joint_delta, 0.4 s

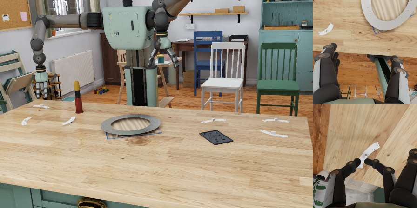R joints 101 72 -126 104 -65 -3 91, 433 -447 79, 0 0 -100, 87 49 0, 8, tips 0 -19 144, 23 101 131, 0 6 143, -23 101 131. L joints -29 131 25 117 -63 26 -128, 460 362 295, 0 0 -100, 0 -100 0, 126, tips 0 76 145, 23 -74 147, 0 -74 147, -23 -74 147. Torso joints 751. Base. Camera 2212 946 622, -90 -32 -28, -33 94 -4

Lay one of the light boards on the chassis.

R474496505442523514533509t500501501i500502499m500510504r500502499
